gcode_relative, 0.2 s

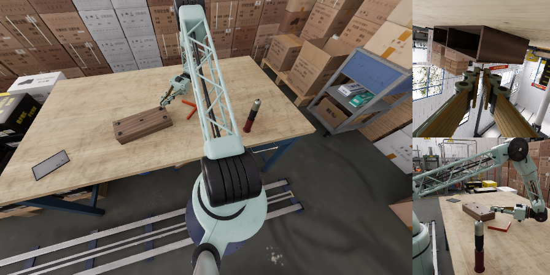R 582 -286 90, -9 100 -1, -99 -9 -5, 6. Base. Camera 17 148 668, 29 -49 -82, -86 -51 0

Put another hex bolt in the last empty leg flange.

G91 G1 X0.4 Y1.4 Z-1.0 A0.0 B0.0 C0.0 S5.3
